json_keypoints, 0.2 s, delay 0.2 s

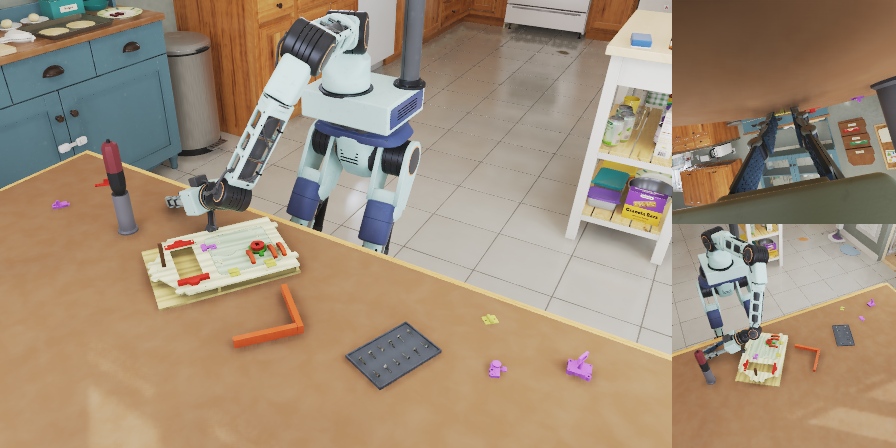R 471 -233 20, -23 -88 -42, 97 -25 0, 27. Base. Camera 1351 789 773, -71 -44 -54, -53 85 0
{"arm": {"points": [498.3, -127.3, 69.9, 448.6, -227.2, 20.0, 493.8, -238.8, 19.8]}, "base": [0.0, 0.0, 0.000]}

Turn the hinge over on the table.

{"arm": {"points": [499.1, -128.5, 87.5, 451.1, -226.7, 33.5, 492.7, -237.3, 33.0]}}
